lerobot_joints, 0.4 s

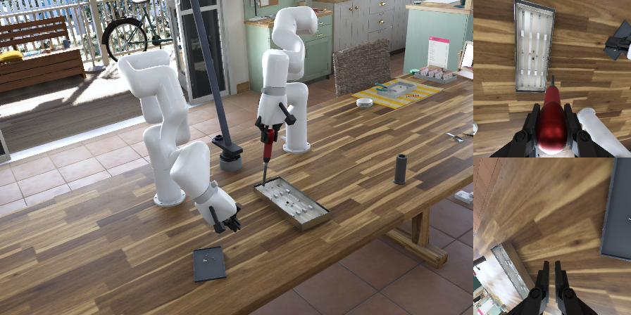R joints -9 2 4 143 53 38 -17, 475 -289 91, 18 48 -86, -47 -72 -50, 8. L joints 34 -8 13 119 11 62 47, 351 -36 281, -1 -19 -98, 7 -98 18, 35. Camera 1476 -857 920, -76 46 -46, 55 83 -8
{"right_j1.pos": -8.9, "right_j2.pos": 2.0, "right_j3.pos": 4.1, "right_j4.pos": 143.4, "right_j5.pos": 53.0, "right_j6.pos": 38.3, "right_j7.pos": -17.1, "right_grip.pos": 9, "left_j1.pos": 34.3, "left_j2.pos": -8.2, "left_j3.pos": 13.1, "left_j4.pos": 119.0, "left_j5.pos": 10.7, "left_j6.pos": 61.7, "left_j7.pos": 46.8, "left_grip.pos": 39}

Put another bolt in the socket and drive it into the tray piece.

{"right_j1.pos": -8.4, "right_j2.pos": 2.5, "right_j3.pos": 2.9, "right_j4.pos": 142.8, "right_j5.pos": 46.7, "right_j6.pos": 34.9, "right_j7.pos": 18.0, "right_grip.pos": 10, "left_j1.pos": 37.5, "left_j2.pos": -12.7, "left_j3.pos": 13.1, "left_j4.pos": 122.7, "left_j5.pos": 8.0, "left_j6.pos": 64.3, "left_j7.pos": 21.3, "left_grip.pos": 0}
